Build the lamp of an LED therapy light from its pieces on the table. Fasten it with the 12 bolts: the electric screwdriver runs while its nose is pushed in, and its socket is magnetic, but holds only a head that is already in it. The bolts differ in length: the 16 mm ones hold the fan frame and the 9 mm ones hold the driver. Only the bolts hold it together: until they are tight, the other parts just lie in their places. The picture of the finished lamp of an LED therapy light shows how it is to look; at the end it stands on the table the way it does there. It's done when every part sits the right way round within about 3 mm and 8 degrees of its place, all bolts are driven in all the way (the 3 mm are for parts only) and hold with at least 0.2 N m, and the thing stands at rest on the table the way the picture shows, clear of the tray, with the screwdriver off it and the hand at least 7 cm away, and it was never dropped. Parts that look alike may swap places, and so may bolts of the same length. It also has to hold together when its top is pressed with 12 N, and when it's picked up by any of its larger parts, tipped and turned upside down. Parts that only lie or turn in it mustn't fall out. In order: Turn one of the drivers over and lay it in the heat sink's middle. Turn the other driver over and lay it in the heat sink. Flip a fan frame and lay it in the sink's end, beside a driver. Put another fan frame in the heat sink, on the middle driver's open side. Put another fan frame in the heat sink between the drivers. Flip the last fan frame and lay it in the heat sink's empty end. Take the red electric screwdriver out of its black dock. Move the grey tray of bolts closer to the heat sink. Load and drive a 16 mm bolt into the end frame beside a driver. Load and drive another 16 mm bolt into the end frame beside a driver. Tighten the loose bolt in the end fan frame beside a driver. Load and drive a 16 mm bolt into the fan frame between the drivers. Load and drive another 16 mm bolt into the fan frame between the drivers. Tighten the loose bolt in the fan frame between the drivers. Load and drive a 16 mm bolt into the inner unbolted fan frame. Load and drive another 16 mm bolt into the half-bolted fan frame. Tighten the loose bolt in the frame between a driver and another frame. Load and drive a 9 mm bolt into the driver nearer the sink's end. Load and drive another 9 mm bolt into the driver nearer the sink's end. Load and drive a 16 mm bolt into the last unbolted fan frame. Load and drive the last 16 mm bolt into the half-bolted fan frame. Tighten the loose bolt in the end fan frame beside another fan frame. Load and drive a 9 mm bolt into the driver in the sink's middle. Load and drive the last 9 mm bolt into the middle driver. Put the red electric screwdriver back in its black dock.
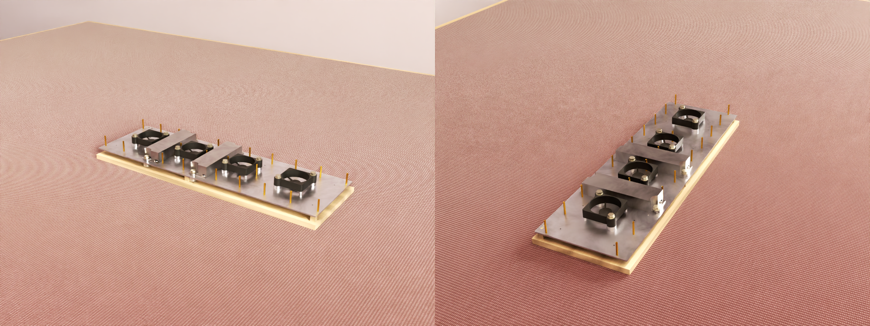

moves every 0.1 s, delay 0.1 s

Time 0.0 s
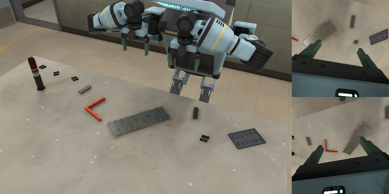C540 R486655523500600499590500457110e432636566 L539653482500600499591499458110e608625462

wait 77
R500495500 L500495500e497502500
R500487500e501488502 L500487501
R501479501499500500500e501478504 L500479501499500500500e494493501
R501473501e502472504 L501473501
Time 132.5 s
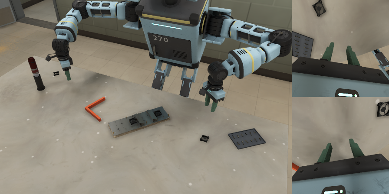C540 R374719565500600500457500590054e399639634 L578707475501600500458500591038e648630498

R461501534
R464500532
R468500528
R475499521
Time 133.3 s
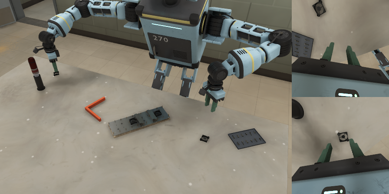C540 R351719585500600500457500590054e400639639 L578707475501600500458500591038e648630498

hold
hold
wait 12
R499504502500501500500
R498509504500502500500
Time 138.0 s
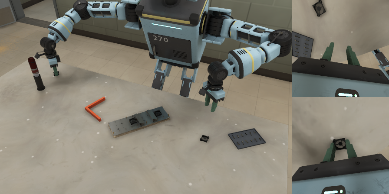C540 R350730587499600500460500592031e399641635 L578707475501600500458500591038e648630498

R500483500
R500475500
R504472497500498500500
R517480487501489500500
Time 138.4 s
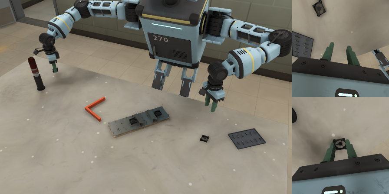C540 R350720586499600500459500591031e400639639 L578707475501600500458500591038e648630498

R531492477501481500500
R539498471500477500500
R541500471500475499500
R541500471500475499500
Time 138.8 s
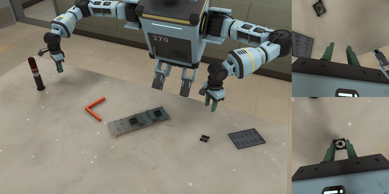C540 R366718575499600501432499573031e400639639 L578707475501600500458500591038e648630498

R540500471500475500500
R540499470500475500500
R541499471500475499500
R541500471500475499500e495498480
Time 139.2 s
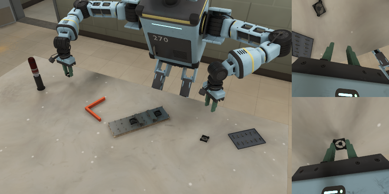C540 R383718562499600501410499543031e398640634 L578707475501600500458500591038e648630498

R540501471500476500500
R540500469500476500500
R541501470500475500500e496499470
R540498471500475500500 Le501502500
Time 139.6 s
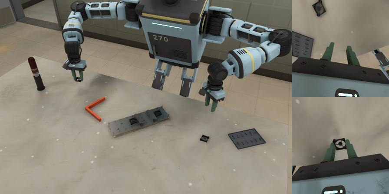C540 R401718549499600500400499506031e396639622 L578707475501600500458500591038e648629498

R540498472500475500500e498498467
R541499472500475499500
R542498469499476499500
R542503470500476500500
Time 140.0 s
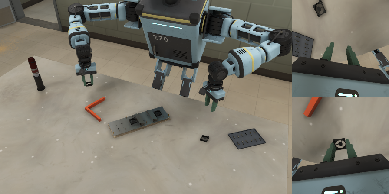C540 R419717536499600500405499469031e396639606 L578707475501600500458501591038e648629498

R541501470500475500500e507499456
R541500471500475500500 Le501503500
R541498470500475500500e512499455
R542499470500475500500
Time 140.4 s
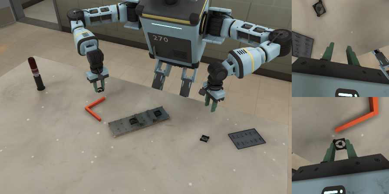C540 R437718523499600500423499436031e400640586 L578707475501600500458500591038e648630498

R542498468500476500500
R542502471500476499500
R541501471499475499500
R540500471499475500500e526500461
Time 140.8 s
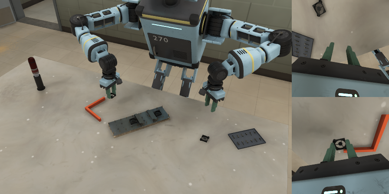C540 R455717509499600500452499412031e409641568 L578707475501600500458501591038e648630498

R541500471500475500500
R541500471500475500500
R541501471500476500500
R539500471500476500500
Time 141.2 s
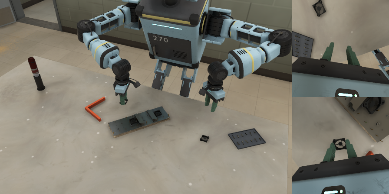C540 R473718497499600500487500401031e423642552 L578707475501600500458501591038e648630498

R538499471499475500500
R539499471499475500500
R539499473500477500500
R534500477500480500500
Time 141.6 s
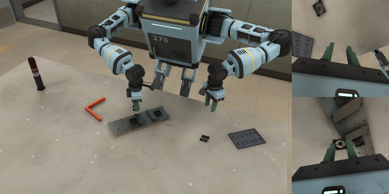C540 R490717484499600500524500403031e440644540 L578707475501600500458501591038e648630498

R527501481499484499500
R516503488499491499500
R506504494499496500500
R502503498500498500500
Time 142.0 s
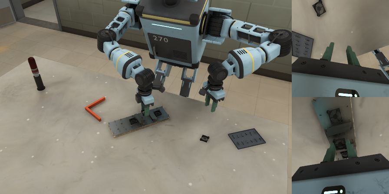C540 R497718478499600499539500408031e448646536 L578707475501600500458501591038e648630498

R501502499500499500500
R501502499500499500500
R501502499
hold
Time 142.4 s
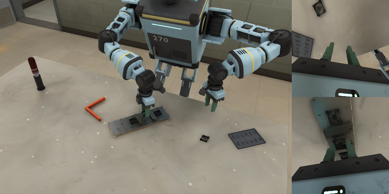C540 R498719478499600499541500409031e449646536 L578707475501600500458500591038e648630498

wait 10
R500501500
R500503500
R499504500
R499505500
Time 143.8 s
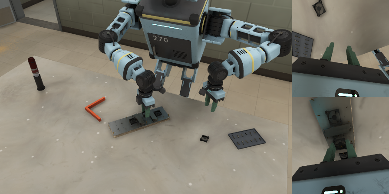C540 R498720478499600499541500409031e450647536 L578707475501600500458500591038e648630498

R499505500
R500505500
R500505500
R500505500
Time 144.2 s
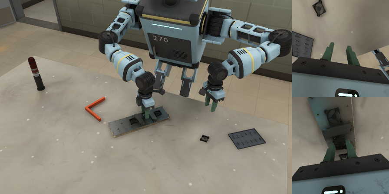C540 R498722478499600499541500409031e450648536 L578707475501600500458500591038e648630498

R500505501
R500506500
R499506500
R500505500
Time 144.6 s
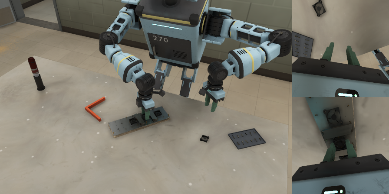C540 R498725478499600499541500409031e450650536 L578707475501600500458500591038e648630498

R500504500
hold
hold
hold
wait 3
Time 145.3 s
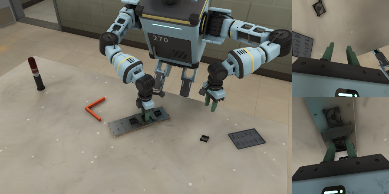C540 R498725478499600499541500409031e450650536 L578707475501600500458500591038e648630498

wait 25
R500502500500500500514
R500502500500500500507
hold
hold
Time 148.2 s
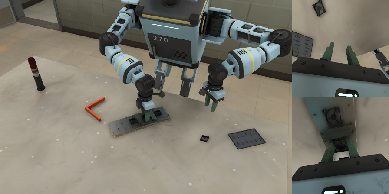C540 R498726478500600499541500409038e450650536 L578707475501600500458500591038e648630498

R500495500 L499501497500503500515
R500486499e499488499 L498504490500508500500
R496480502 L497508482500516500500
R490481509 L496512472500526500500
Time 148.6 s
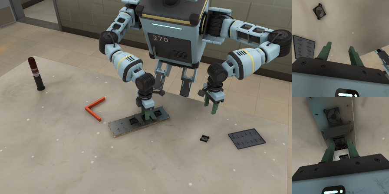C540 R497721478499600499541499409038e449646536 L577709471501600500470500595053e646629496

R480485517 L494516465500533500500
R470490526 L493517460500536500500
R463493532 L493516462500535500500
R461494534 L494513467499531500500
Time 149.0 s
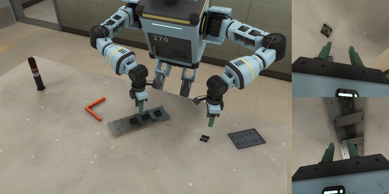C540 R485716489500600499541499409038e434642543 L574716455501600501520499598053e636632489

R461494534 L495509475499524500500
R460494536 L497507483499516500500e488501494
R459494536 L499505491500509500500
R459495536 L500502496500504500500
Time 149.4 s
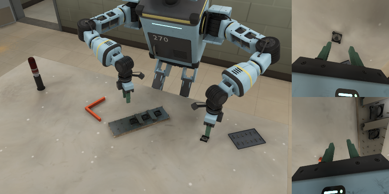C540 R468713504500600499541499409038e416638559 L573719447501600500545499589053e631633486

R460497536501500501500 L500501499
R461495534
R462494534e475493543
R462494535 Le501499500
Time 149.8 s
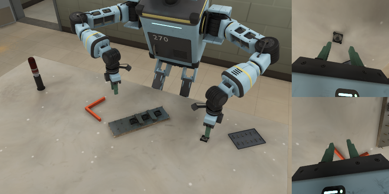C540 R451711519499600499541499409038e404636577 L573719446501600500546500589053e631634486

R461493535
R461492534
R464496534
R468495530
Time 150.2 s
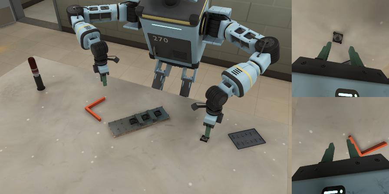C540 R435708534499600499541500409038e397635600 L573719447501600500546500589053e631633486

R474496523e496498535
R482497516
R490498508
R496500503
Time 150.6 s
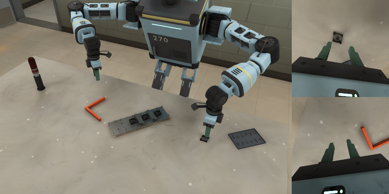C540 R426707542499600499541500409038e396635611 L573719447501600500546499589053e631633486

hold
hold
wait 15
L497504499
L494509497500501501500
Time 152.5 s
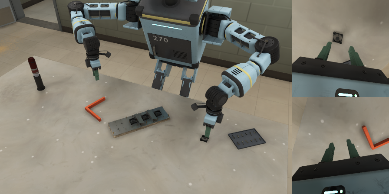C540 R426707542499600500541500409038e396635611 L573719447501600500546500589053e630633486

L492513495
L492516496
L495517497500501500500
L498516498
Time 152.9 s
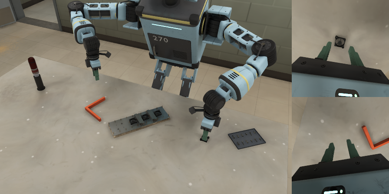C540 R426707542499600500541500409038e396635611 L569725445501600500547500588053e626637484

L500512499
L500508501
L500504500
hold
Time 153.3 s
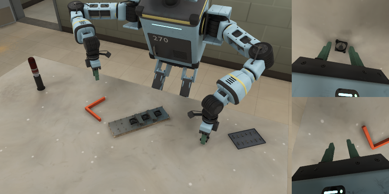C540 R426707542499600500541500409038e396635611 L569730445500600500547500588053e625638484

hold
L501500500500500500460
L501500500500500500460
L500500500500500500460
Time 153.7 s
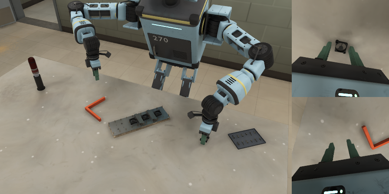C540 R426707542499600500541500409038e396635611 L569730445500600500547500588043e625638484

L500500500500500500464
hold
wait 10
R500500500500500500512
R503499498499503498500 L500494500
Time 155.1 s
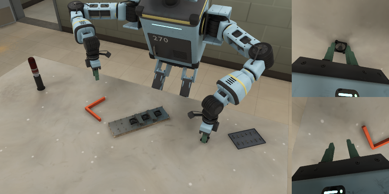C540 R426707542499600500541500409038e396635611 L569730445500600500547500588032e625638484

R508498494498509494500 L501485499
R515497489496516489500 L500477499
R523496485496523483500 L498472501
R527495482497527479500 L487473508502500506500
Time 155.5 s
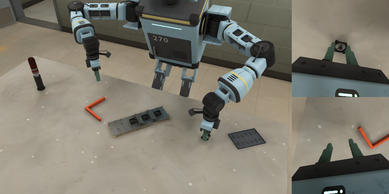C540 R431706539510599495524492403050e396636611 L570723444500600500548500588031e627635485

R528493480498528478500 L470479519506502515500e508496504
R528492480500528477500 L459484527509503521500
R527492480502527476500 L455486531511503524500
R528493480504526474500 L454487533511503526500
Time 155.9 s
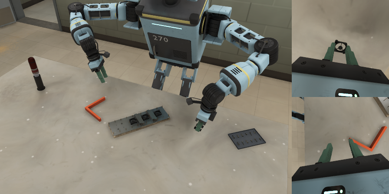C540 R443703530538591483479491403050e396638610 L556714453478597510550503587032e631636486

R528492480505524473500 L454485533510503526500
R528493482507523473500e501507493 L455484533510502526500e505514503
R528492482509522473500 L454483533510502527500
R528492482511520472500 L454483532509502527500
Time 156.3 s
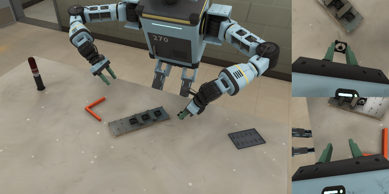C540 R455700522563573472446515417050e396641607 L536707468445579525551509586032e633642487

R528491481512518471500 L454483531509502526500
R527491481513516470500 L455482530509502526500
R526491481514514470500 L457482529509502527500e491534502
R526490481515512470500 L459482529508501527500
